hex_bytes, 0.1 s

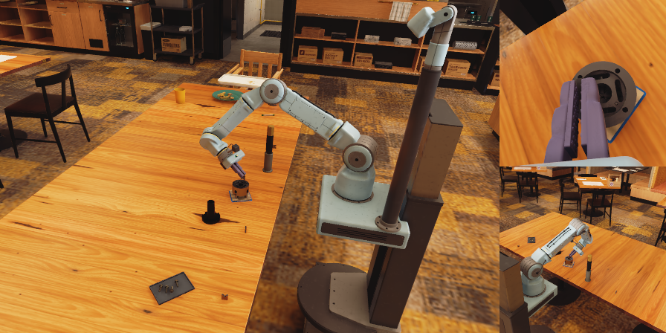R -1 782 1313, 68 58 -45, -55 0 -83, 4. Base. Camera 881, 2 49 87, 100 -4 0

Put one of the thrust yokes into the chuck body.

7EA7F780E800800800FFF800800800
